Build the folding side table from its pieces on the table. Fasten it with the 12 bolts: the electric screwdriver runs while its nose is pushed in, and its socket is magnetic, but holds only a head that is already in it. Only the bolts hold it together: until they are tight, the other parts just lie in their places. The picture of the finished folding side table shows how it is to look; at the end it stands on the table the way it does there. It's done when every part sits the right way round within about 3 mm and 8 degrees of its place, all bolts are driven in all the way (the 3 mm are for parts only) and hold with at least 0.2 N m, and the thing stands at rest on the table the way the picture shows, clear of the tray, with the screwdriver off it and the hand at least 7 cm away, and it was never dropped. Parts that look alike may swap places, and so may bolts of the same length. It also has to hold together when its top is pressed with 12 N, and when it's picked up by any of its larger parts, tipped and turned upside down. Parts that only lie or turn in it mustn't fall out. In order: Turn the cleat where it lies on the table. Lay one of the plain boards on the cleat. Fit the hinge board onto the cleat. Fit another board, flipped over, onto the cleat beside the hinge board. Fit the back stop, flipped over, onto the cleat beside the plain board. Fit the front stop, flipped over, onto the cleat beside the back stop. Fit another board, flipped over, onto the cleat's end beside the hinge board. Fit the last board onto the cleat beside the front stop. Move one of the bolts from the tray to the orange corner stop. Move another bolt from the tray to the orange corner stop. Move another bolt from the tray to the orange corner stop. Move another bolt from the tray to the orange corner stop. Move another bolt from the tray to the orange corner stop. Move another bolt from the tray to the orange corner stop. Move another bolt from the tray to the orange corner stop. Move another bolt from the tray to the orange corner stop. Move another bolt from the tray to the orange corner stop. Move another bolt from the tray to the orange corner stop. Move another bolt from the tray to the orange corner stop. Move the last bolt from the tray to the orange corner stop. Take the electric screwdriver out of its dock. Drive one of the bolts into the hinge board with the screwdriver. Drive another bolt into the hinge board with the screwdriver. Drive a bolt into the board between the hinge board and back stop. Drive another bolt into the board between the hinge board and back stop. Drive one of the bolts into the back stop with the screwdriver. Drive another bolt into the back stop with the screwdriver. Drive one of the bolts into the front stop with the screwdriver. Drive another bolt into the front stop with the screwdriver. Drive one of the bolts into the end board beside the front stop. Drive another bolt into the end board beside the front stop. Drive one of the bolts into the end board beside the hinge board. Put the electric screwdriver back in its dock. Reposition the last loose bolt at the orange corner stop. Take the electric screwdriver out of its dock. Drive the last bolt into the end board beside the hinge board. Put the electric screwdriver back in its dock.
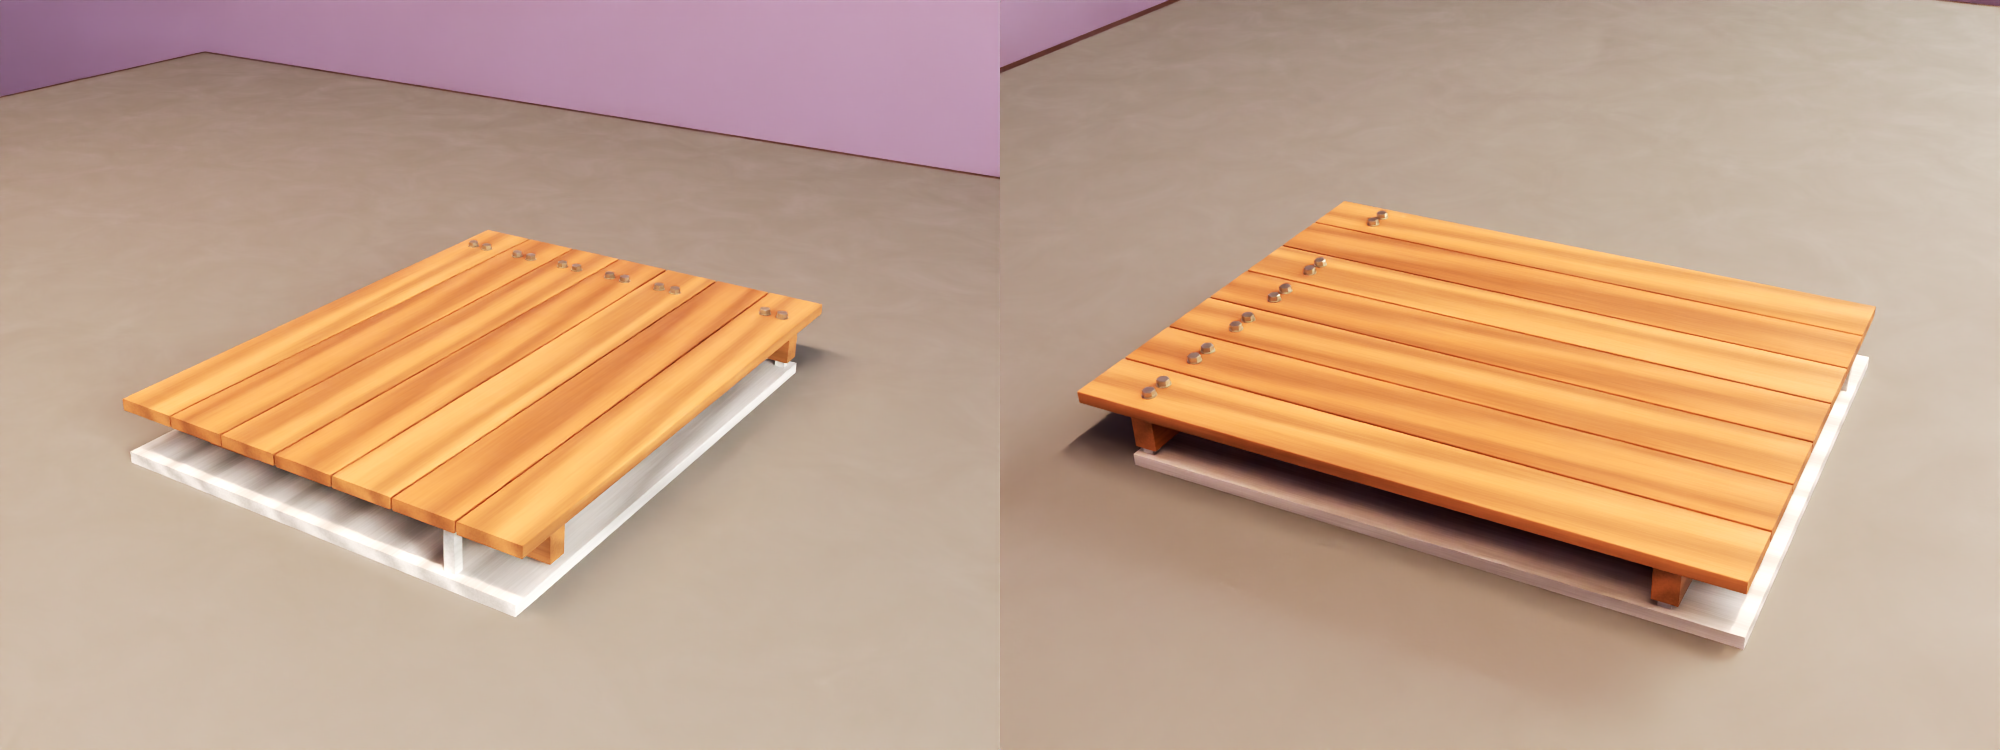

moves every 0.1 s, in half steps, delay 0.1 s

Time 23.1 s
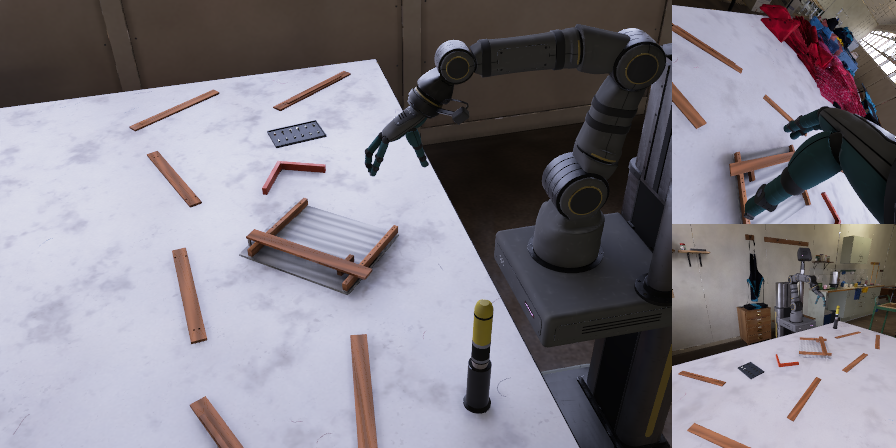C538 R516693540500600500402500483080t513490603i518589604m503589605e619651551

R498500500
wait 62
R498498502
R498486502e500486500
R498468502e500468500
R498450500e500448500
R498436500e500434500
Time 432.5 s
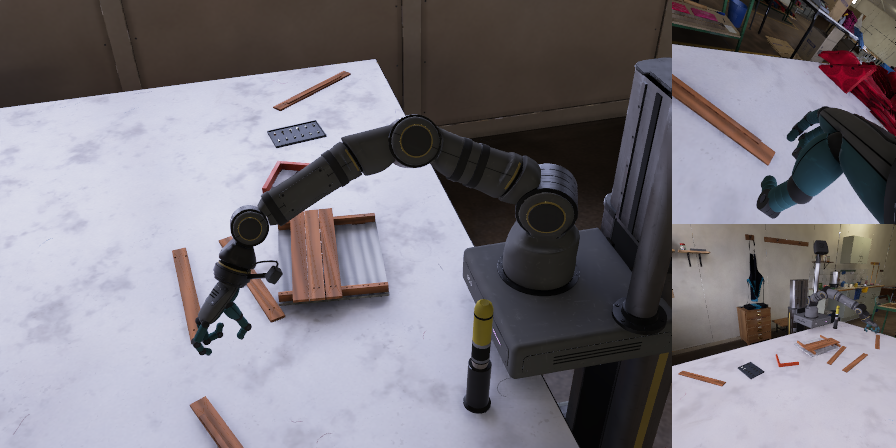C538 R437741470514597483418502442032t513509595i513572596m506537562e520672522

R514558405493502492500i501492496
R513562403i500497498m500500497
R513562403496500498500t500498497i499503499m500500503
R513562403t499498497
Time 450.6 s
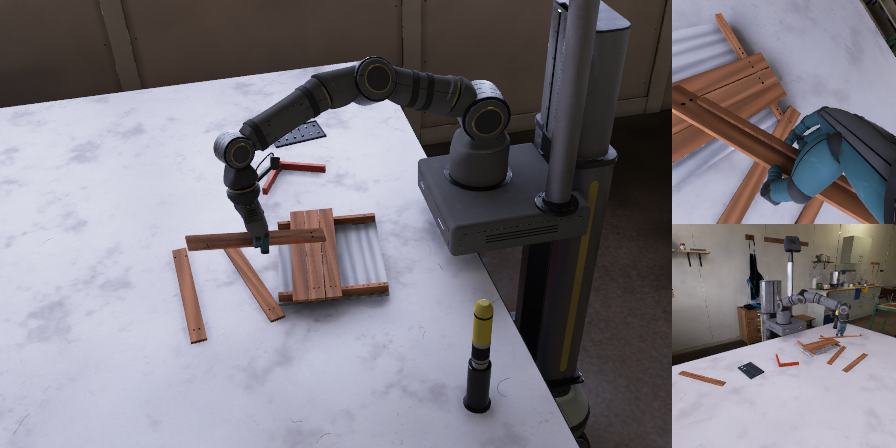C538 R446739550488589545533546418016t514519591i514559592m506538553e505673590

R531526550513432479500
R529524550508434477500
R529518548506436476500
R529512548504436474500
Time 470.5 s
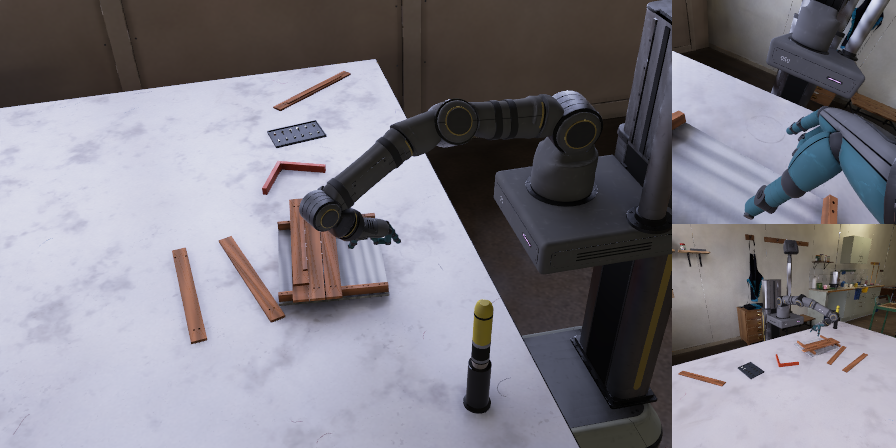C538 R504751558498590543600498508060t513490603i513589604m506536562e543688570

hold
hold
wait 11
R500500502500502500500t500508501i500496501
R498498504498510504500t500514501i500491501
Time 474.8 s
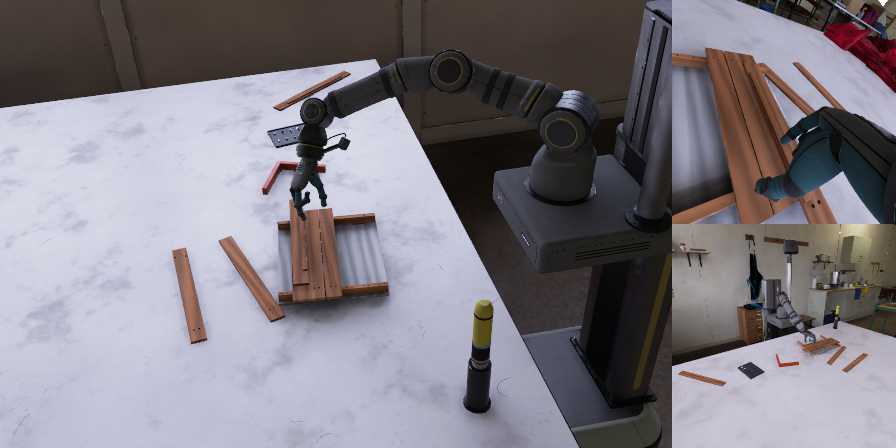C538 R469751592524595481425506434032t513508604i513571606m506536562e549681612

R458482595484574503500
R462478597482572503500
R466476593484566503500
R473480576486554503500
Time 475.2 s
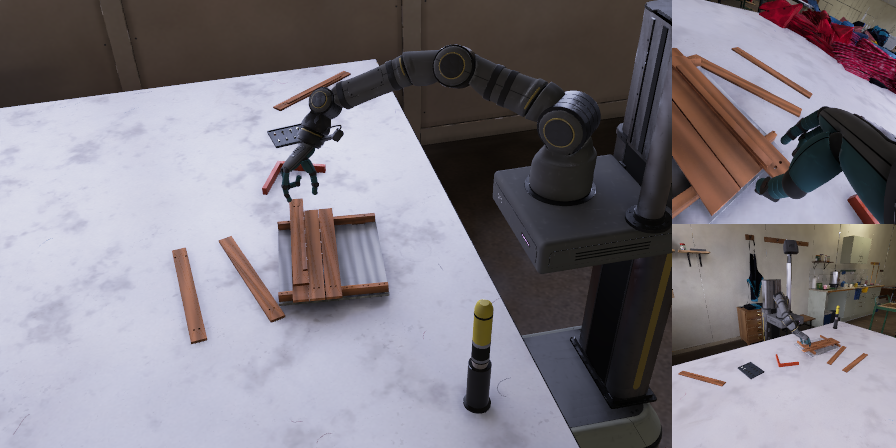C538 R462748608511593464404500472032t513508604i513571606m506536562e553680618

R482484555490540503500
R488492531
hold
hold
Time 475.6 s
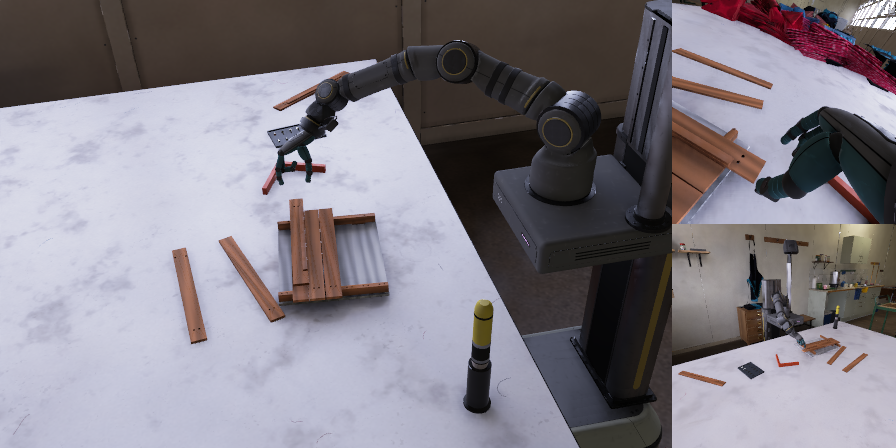C538 R459746616502591458400498492032t513508604i513571606m506536562e555679620

hold
hold
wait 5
Re497494492
Re493492484
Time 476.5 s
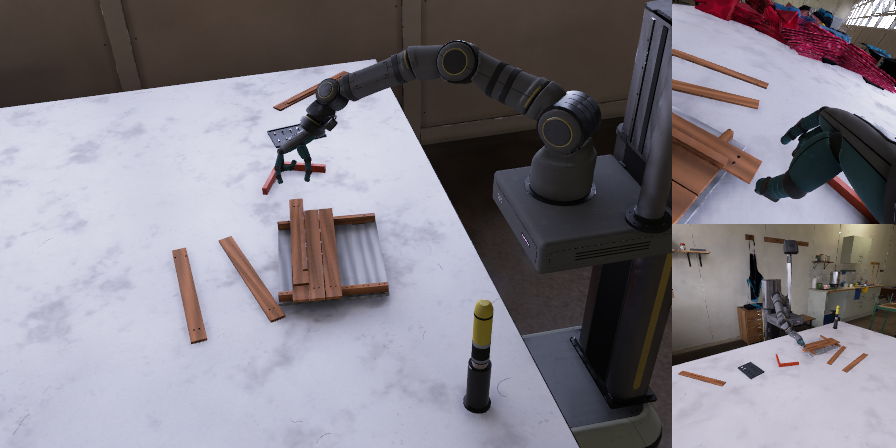C538 R458746616501591458400498493032t513508604i513571606m506536562e555680620

hold
hold
hold
hold
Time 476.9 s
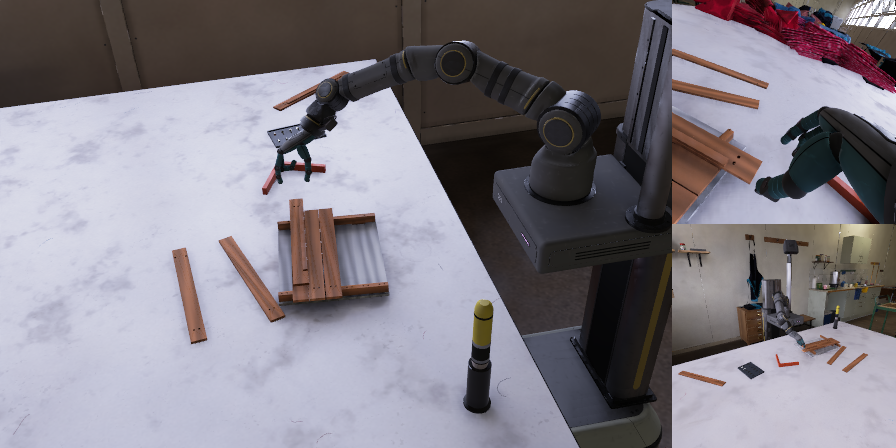C538 R458746616501591458400498493032t513508604i513571606m506536562e554679618

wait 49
R501510492
R503522484
R502540472
R504554464
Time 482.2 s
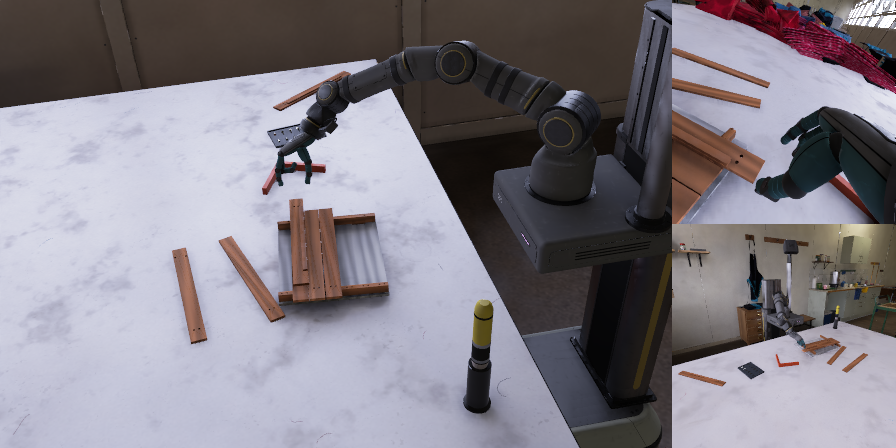C538 R458748615501591458400498493032t513508604i513571606m506536562e554679618

R504556466
R502548472
R501534482
R499520490
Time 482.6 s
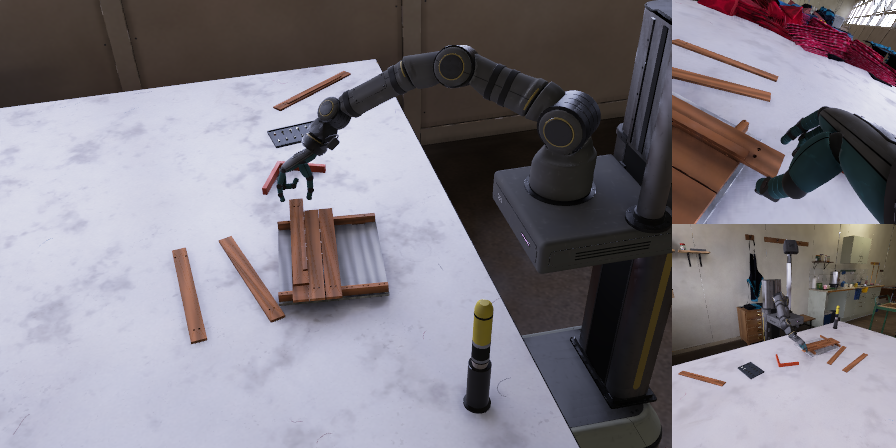C538 R459756610501591458400498493032t513508604i513571606m506536562e553681618

hold
R500504498
hold
hold
hold
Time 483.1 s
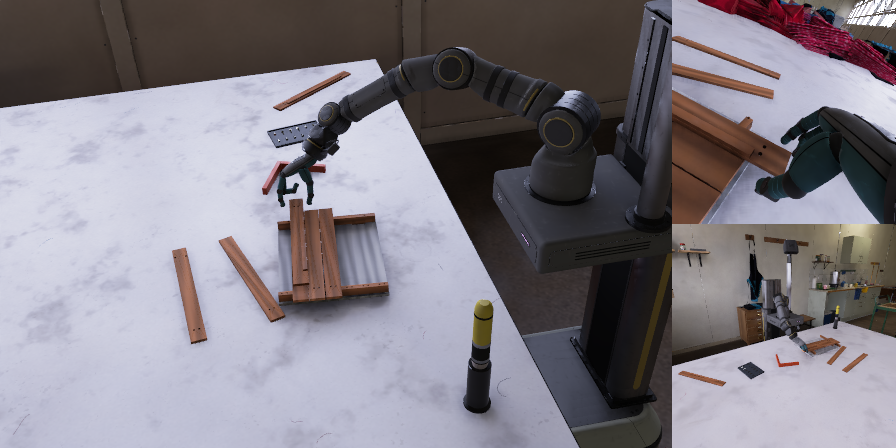C538 R459758609501591458400498493032t513508604i513571606m506536562e552682618

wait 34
Rt500502500
Rt500507500i500495500
Rt500512500i500489500
Rt500512500i500489500
Rt500510500i500488500
Rt500502499i500495499m500500499
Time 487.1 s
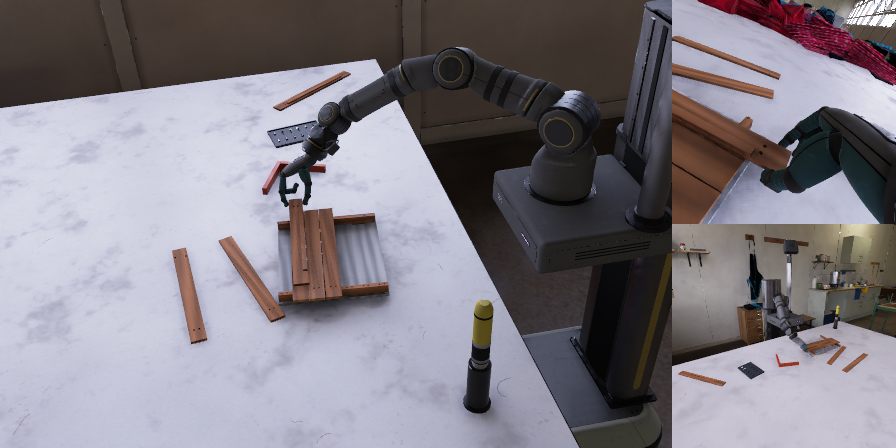C538 R459758609501591458400498493017t513519605i513561606m506536562e552682618

Rt500505499i501492498m500500498
Rt501508498i502491497m500500497
Rt501511498i501491498m500500497
Rm500500497
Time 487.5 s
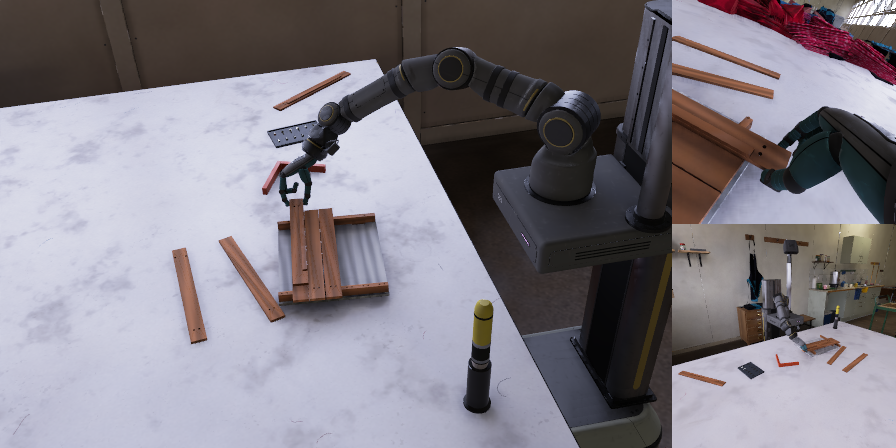C538 R459758609501591458400498493016t513518605i513559605m506536560e552682618

Rm500500497
hold
Rm500500497
hold
Rm500500497
hold
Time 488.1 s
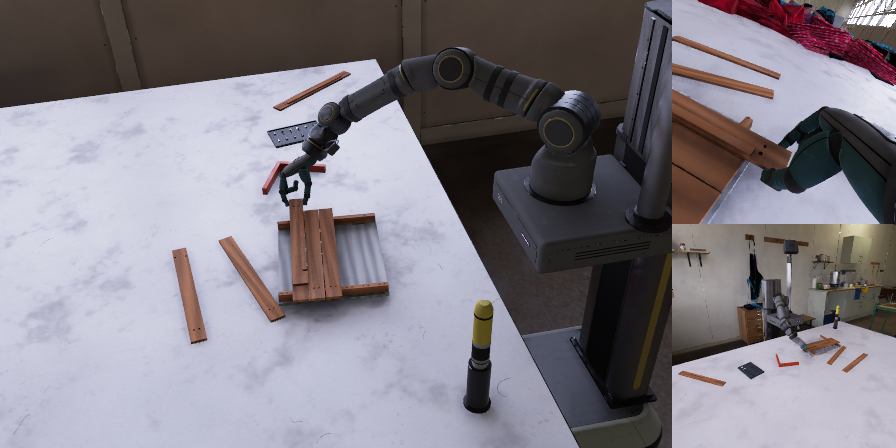C538 R459758609501591458400498493016t513519604i512559605m506536554e552682618

Rm500501499
Rm500501499
R500498500m500501499
R502490500500498500500
R502478498
R502460496
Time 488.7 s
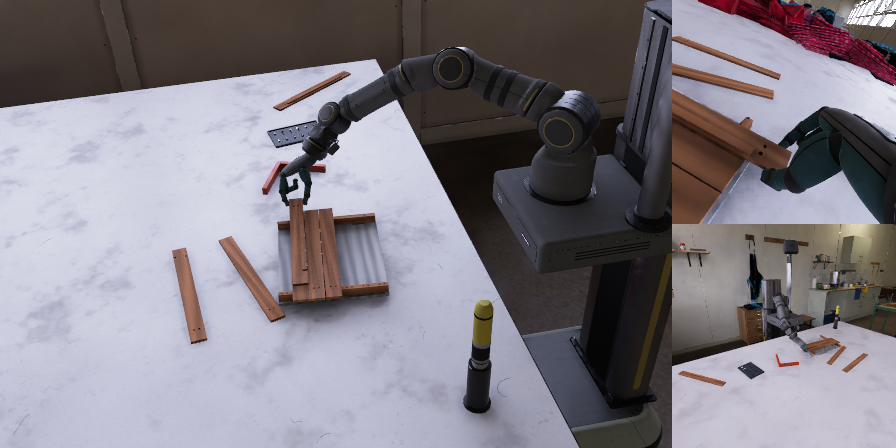C538 R459757609501591458400498493017t513519604i512559605m506538553e552681618

R504440494502498500500t500509498
R501414492506500502500
R501392492510500501500
R501374490514500501500
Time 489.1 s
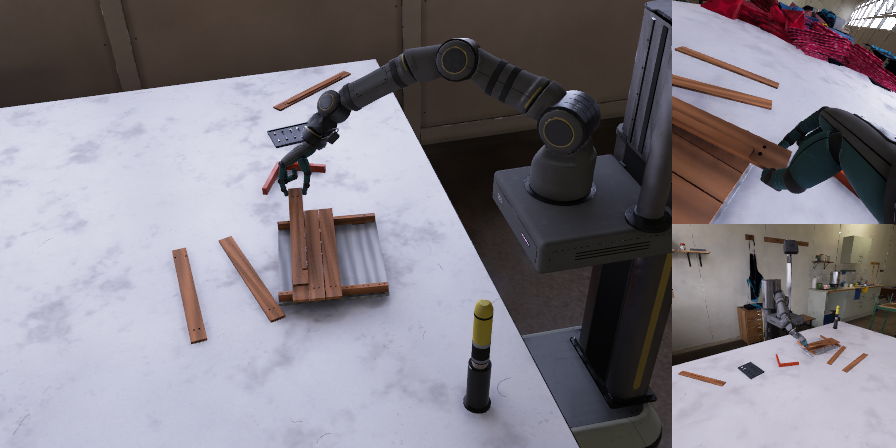C538 R459746608501592460400497492016t513519604i512559605m506538553e554674616

R503366490516500501500
R503362492518500501500
R501364492520500501500
R500366494526500502500
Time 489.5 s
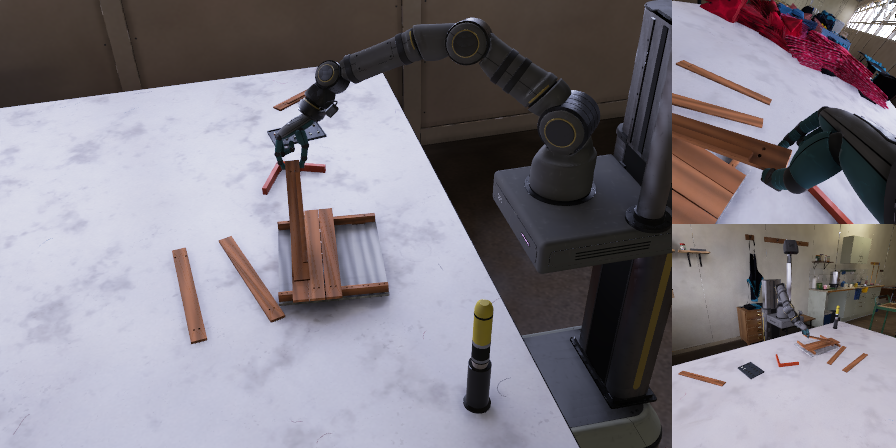C538 R459725607500595469400498492016t512519604i512559605m506538553e558662610

R499366492532500504500
R499366490538500503500
R501366490542500503500
R501368490544500503500
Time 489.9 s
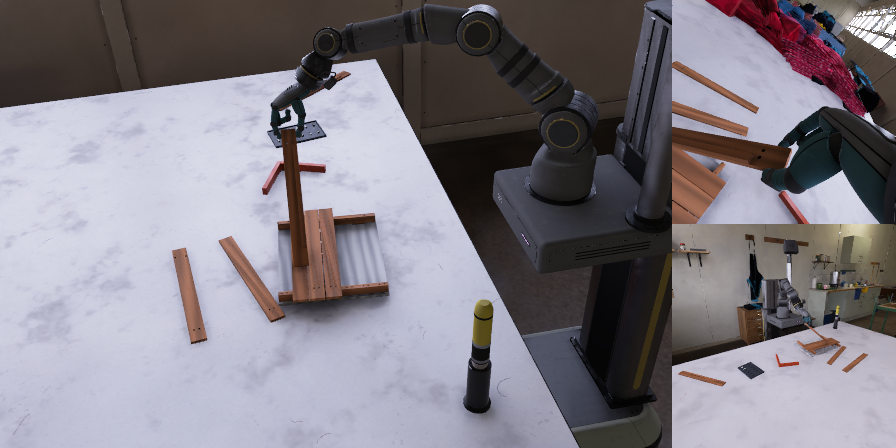C538 R459705606499599487400498491016t512519604i512559605m506538553e562654601

R501374490546500503500
R501388490546500505500
R505404488546500505500
R519428489546498505500
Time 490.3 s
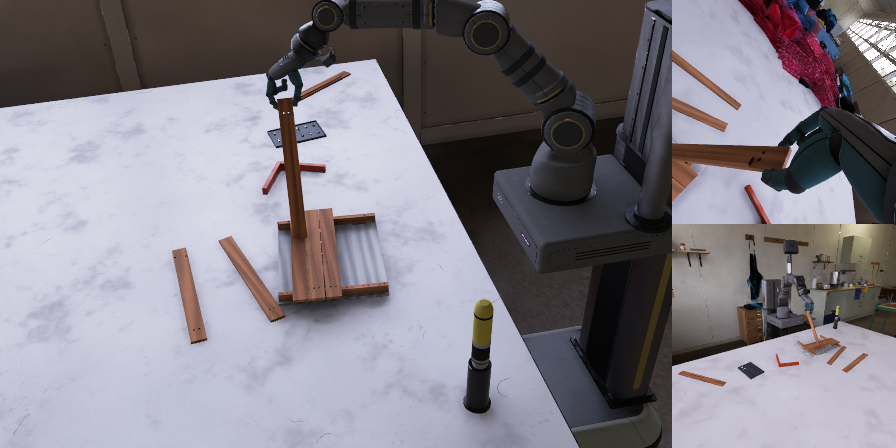C538 R459689606497600508400498491016t512519604i512559605m506538553e563651595

R541448487542498503500
R571474485536496502500t501509498i501491498
R597490483532496500500
R615504484528496500500
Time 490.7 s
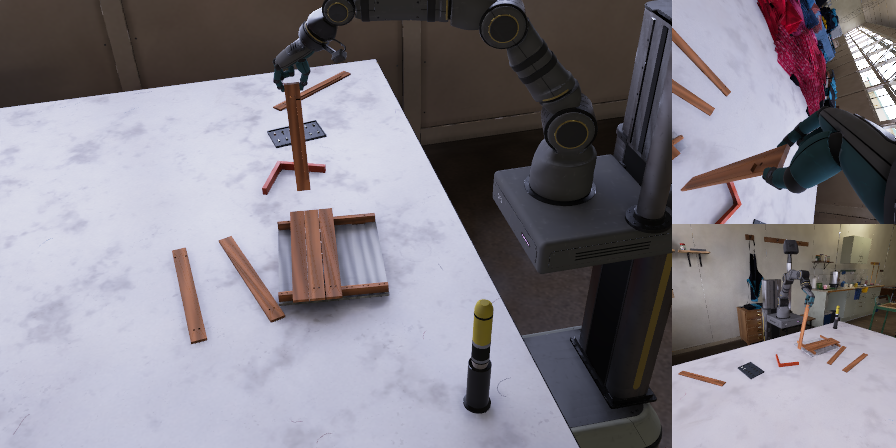C538 R468681604495595531401498489012t513522604i513556605m506538553e574642588

R615508484524496498500
R595510487518496499500
R569508489512496497500t500508499
R540506495508498497500
